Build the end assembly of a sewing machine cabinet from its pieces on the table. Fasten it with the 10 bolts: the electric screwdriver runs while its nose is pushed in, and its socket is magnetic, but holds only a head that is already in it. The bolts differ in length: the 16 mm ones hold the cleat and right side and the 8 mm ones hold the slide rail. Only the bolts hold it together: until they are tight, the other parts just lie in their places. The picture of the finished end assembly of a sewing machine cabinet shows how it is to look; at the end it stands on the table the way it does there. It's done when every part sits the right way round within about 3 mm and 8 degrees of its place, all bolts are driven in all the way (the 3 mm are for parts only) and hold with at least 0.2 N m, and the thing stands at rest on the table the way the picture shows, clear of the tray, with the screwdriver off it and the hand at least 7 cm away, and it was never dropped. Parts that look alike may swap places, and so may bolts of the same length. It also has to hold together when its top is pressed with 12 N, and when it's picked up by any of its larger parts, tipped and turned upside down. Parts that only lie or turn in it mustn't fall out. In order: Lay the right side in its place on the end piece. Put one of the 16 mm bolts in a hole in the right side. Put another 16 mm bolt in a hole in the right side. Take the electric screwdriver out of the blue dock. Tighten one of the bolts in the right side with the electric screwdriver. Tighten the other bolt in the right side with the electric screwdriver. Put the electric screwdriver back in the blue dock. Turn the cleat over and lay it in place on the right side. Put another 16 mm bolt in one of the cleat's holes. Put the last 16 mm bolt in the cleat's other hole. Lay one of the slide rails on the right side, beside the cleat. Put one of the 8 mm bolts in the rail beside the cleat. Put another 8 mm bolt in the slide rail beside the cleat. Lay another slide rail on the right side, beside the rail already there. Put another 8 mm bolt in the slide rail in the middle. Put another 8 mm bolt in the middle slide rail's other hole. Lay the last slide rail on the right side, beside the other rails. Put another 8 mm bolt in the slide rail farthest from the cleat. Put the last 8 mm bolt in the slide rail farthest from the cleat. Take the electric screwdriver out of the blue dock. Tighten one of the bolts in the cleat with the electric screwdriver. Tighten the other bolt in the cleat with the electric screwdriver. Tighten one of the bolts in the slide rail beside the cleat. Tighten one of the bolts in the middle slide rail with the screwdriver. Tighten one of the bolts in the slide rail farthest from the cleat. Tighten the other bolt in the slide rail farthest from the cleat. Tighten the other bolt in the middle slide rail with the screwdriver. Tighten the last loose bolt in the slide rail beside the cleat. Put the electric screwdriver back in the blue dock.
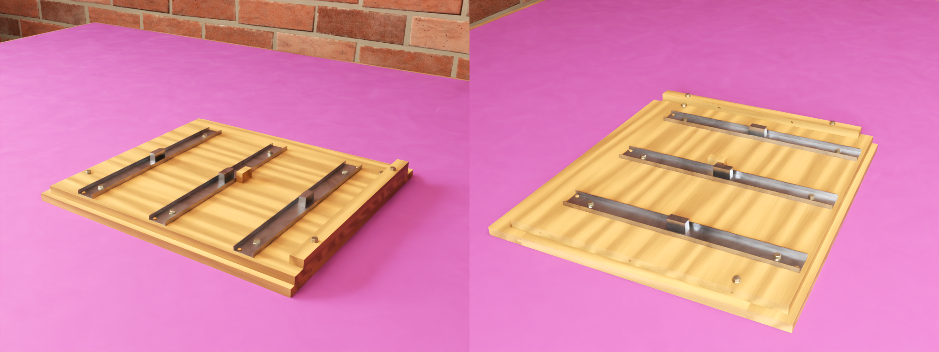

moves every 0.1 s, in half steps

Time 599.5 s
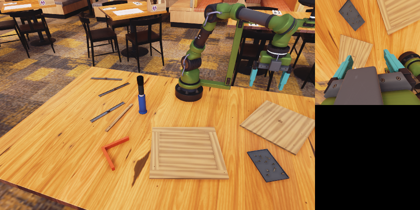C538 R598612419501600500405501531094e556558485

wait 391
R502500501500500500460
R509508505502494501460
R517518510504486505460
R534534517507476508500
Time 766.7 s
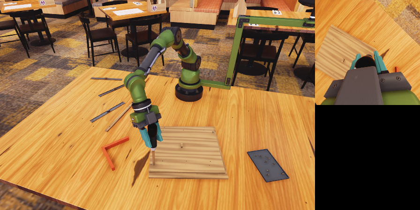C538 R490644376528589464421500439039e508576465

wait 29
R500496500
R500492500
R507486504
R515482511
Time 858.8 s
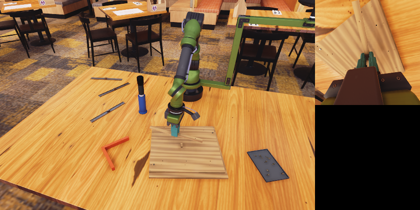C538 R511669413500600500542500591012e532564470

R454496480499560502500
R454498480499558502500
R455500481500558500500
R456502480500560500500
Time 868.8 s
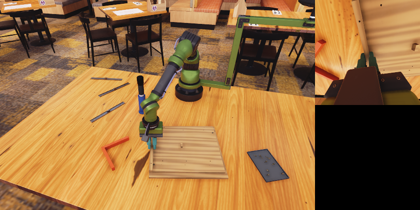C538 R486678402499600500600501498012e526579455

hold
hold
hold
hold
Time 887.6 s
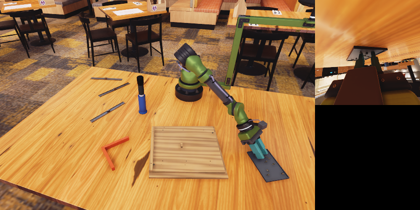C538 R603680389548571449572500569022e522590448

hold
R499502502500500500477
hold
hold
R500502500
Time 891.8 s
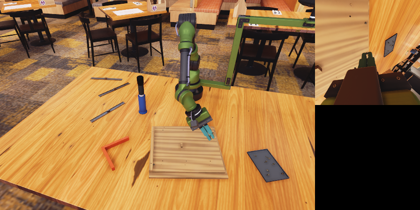C538 R547667405554582479584447510006e524565472

R393500533541534489500
R392502532541536489500
R393502531543538490500
R394502532544538488500
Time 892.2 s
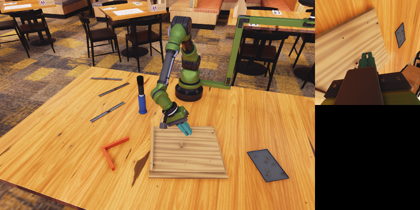C538 R525667412557581489577443471006e518568470

R395502530542540487500
R395504530541542489500
R395506530540544491500e449534489
R398506529538546490500
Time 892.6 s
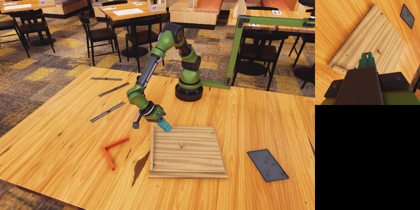C538 R502667419562579495557452434006e508574467

R410510524534542489500
R426518520527536493500
R450522515519524495500
R472522509511514497500
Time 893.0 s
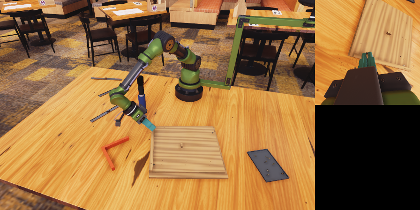C538 R486671423565575495534465413006e500582465

R486518504
R496512500502502501500
hold
hold
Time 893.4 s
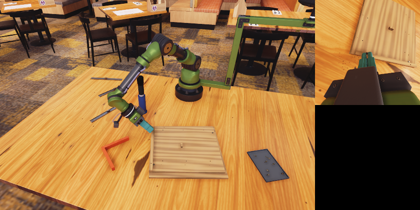C538 R484673424565575495531467411006e498584464

hold
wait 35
R500502500
R500504500
R500506500
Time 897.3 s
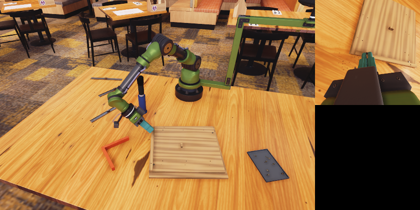C538 R484674424565576495531467411006e498585464

R500506500
R500504500
R500504500
R500504500
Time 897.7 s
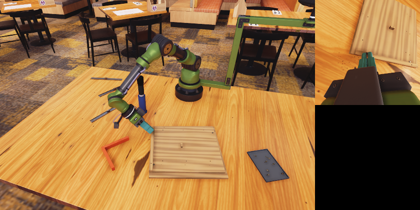C538 R484675424565576495531467411006e498585463

hold
hold
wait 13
R500502500
R500504500
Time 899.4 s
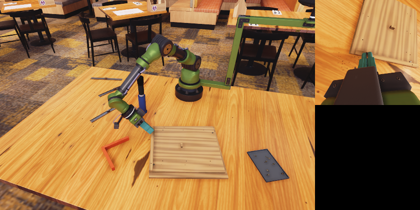C538 R484675424565576495531467411006e498585463

R500504500
hold
R500502500
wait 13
R500500500500500500516
hold
hold
hold
hold
hold
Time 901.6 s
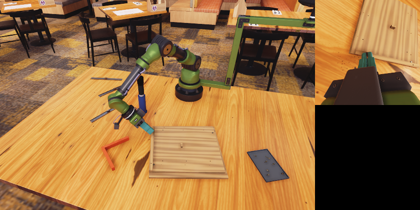C538 R484676424565576495531467411006e498586463

hold
hold
hold
hold
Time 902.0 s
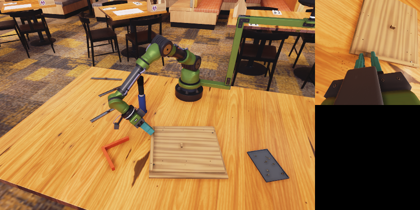C538 R484676424565576495531467411022e498586463

hold
hold
hold
hold
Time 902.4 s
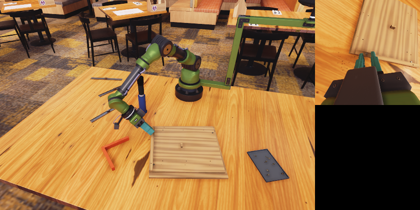C538 R484676424565576495531467411022e498586463

hold
hold
hold
hold
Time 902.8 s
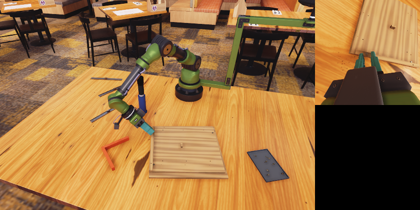C538 R484676424565576495531467411022e498586463

hold
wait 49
R500496500
R500492500
R503482499
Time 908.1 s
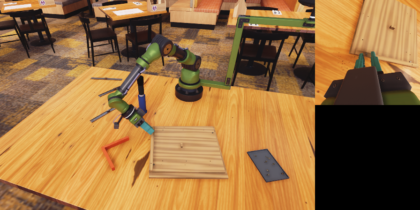C538 R484675424565576495531467411022e498585463

R507474500499498502500
R522470494497490505500
R539470488495484509500
R564476481492474514500
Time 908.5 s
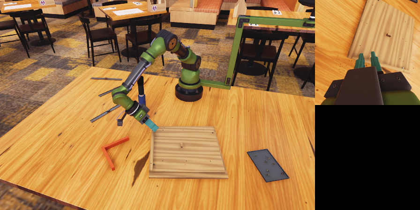C538 R490668422562579498540466415022e503580464

R583484476490468517500
R595492471486464520500
R596496470484462521500e562464508
R599496469484462521500
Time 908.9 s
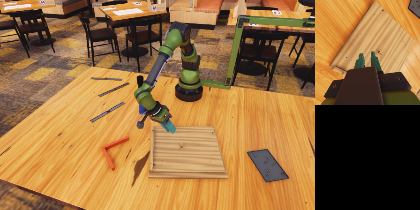C538 R510667416549587504566466433022e517572465

R600496470484462521500
R603498469483462518500
R601500468481462517500
R601502468479462516500
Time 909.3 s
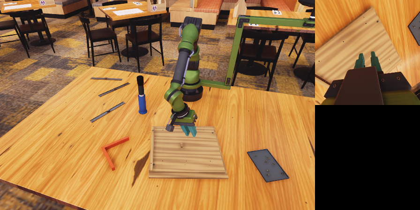C538 R532667409535593504586469459022e530567467

R603502469478462515500
R602504471476462514500
R603506469476464514500
R603508469476464514500
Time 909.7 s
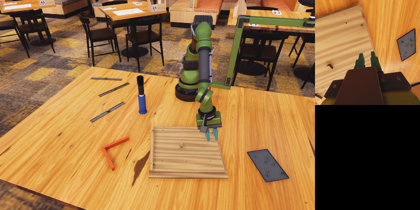C538 R554668402525597496596475489022e540566468

R605508470474462513500
R603508469473462510500e534506497
R603510469473464507500
R606512468473464507500
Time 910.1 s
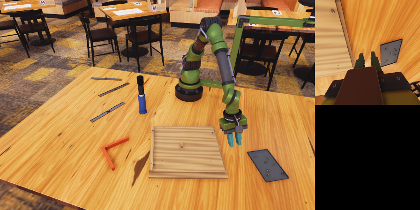C538 R576670396520597484596483520022e549567466

R607514469471464506500e557518493
R606516468470464504500
R603516469471464502500e555524492
R597512472474466501500
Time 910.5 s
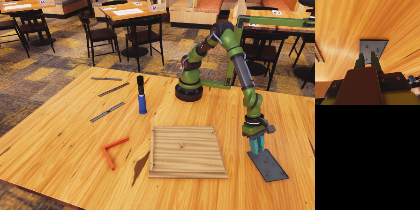C538 R599673389524592470588493548022e560572464

R583512476476470502500
R562510480481478501500
R542506487488486500500
R520500493494494499500
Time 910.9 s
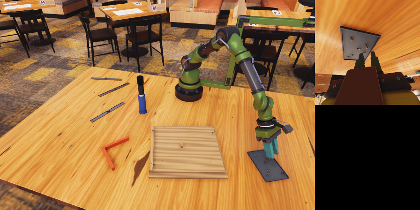C538 R611675386527589463580501560022e567576463

hold
R498500499
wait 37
R500500500500500500490
R500502500
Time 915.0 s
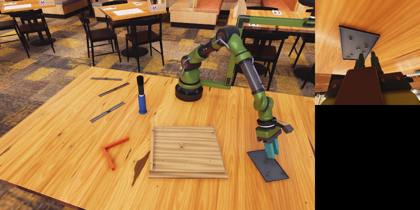C538 R611675386528588462580501560022e567577463

R501508498
R501514498
R500516500
R500516500
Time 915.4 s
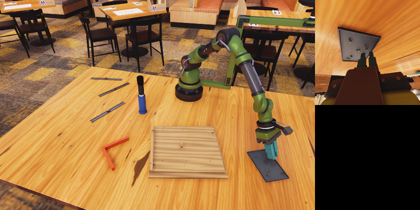C538 R611677385528588462580500560012e567578461

R500518500
R501518498
R501516498
hold
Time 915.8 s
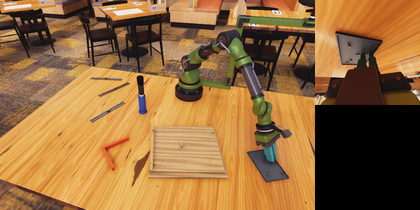C538 R612681385528588462580500560012e567580460

R498504499
R498504499500500500488
hold
hold
hold
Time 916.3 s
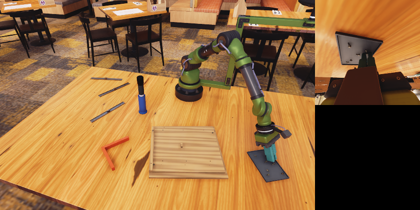C538 R611681385528588462580500560006e567580460

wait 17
R499502502
R499500502
R499494502
R496484502
R489476507
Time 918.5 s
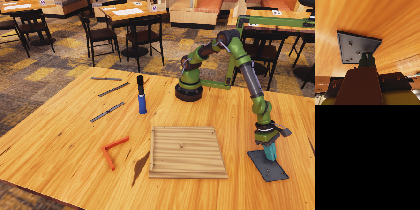C538 R611678386528588462580501560006e567579461

R473474519
R455476534
R438482547
R429492556
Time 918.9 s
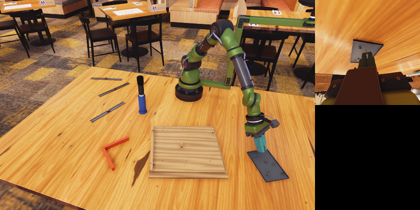C538 R600674394528588462580501560006e560571466

R422502559
R423510557
R433520552
R448526542
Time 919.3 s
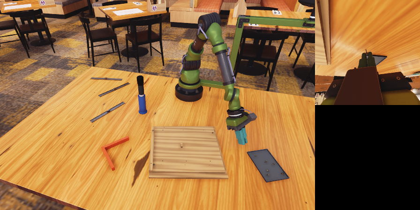C538 R585677405528588462580501560006e547565470

R465526528
R480522514
R493516505
R499510502
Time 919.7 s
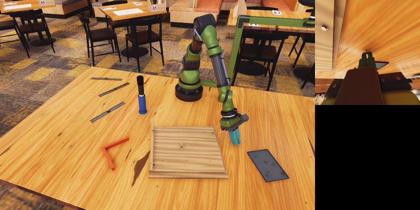C538 R582681408528588462580501560006e542566468

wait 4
R501500498500500500516
hold
R500500500
hold
hold
hold
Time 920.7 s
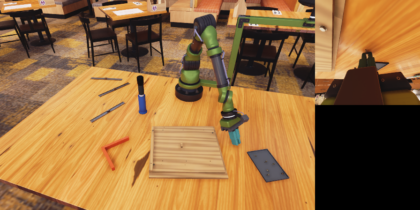C538 R582681408528588462580501560006e542566467

hold
hold
hold
hold
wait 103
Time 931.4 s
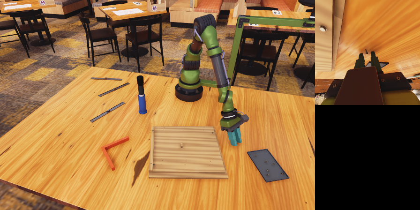C538 R582681408528588462580501560022e542566467

R500500500502500501500
R500500500502500504500
R500500500508500507500
R500500500518500513500e547500506
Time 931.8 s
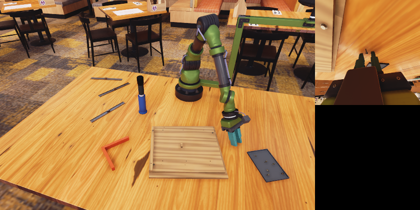C538 R582681408525591467580501561022e546566468

R500502500526498519500
R500504500533498526500
R500504500536500530500
R498502499534500529500
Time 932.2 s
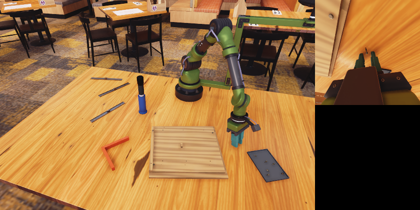C538 R582682408507599490579501561022e559569467

R499502502530500524500
R499502502522500517500
R499502502513500510500
R500504500
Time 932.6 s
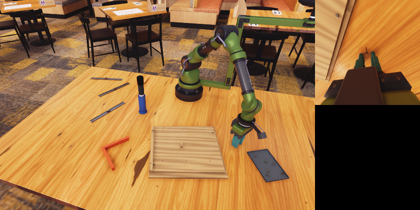C538 R582682408496600504579501562022e565575464

R500504500502500501500
R500504500
hold
R502502501
R502502501500500500478
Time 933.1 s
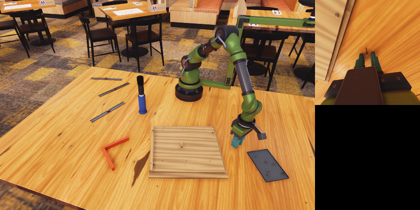C538 R582683408496600504579501562022e565576463

hold
hold
hold
hold
hold
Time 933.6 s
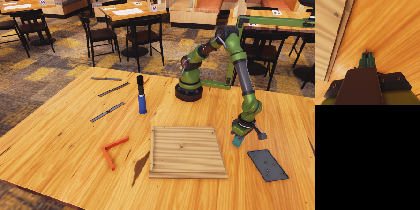C538 R582683408496600504579501562006e566576463

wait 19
R497500498
R497498498
R496490500498500499500
R494478499497500498500
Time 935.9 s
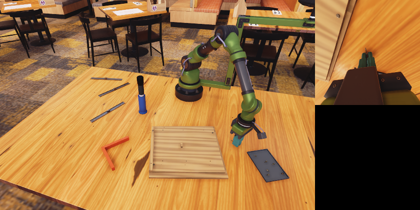C538 R581682408496600503579501562006e565575463

R481466494488498497500
R461460487476496493500
R438460480463494488500
R416464473452494487500
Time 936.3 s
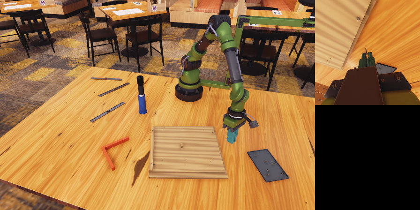C538 R571673405503598482577509563006e558567471

R416470470452498487500
R429476475460500489500
R440482480467502490500
R446486481469504489500
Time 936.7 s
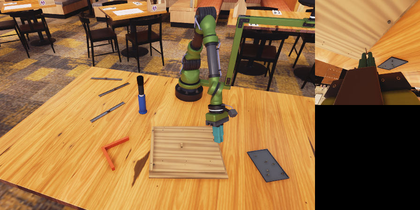C538 R556669400511589455579520559006e544560477

R446488481473506491500
R446490481474506492500
R448492482477506492500
R447492484477508492500
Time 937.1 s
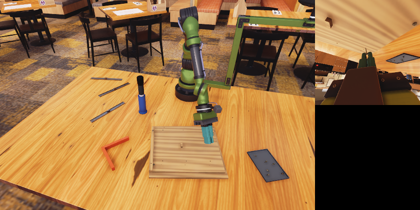C538 R545667396513578439582525551006e527560478

R434490478472512489500
R416490473467516486500
R403488468464522482500e366556517
R395488465464528482500
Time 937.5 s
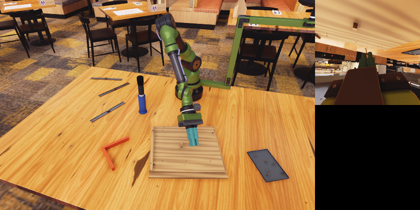C538 R527664390511560421591526533006e503568481

R389490464465532480500
R389494464469534478500
R389498464472536477500
R390500462475538474500
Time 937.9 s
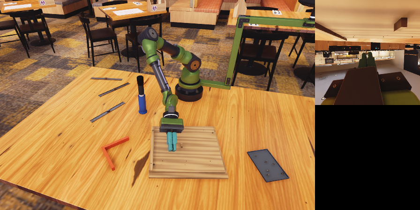C538 R504663382497541409599514504006e482584485

R397504466480538475500
R410510472486532476500
R431516479490524481500e478544499
R457520487494516487500
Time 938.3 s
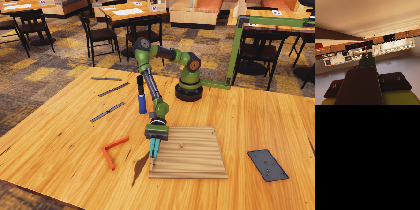C538 R486665377484533407598498482006e473596487

R478520494
R491516499
R497508501500502500500
R500504500
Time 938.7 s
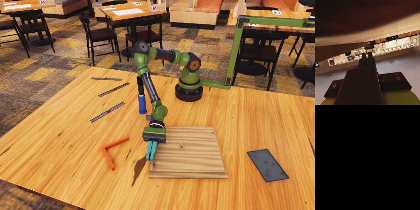C538 R484668377482532407598496479006e472600486

hold
hold
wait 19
R500502500
R500506500
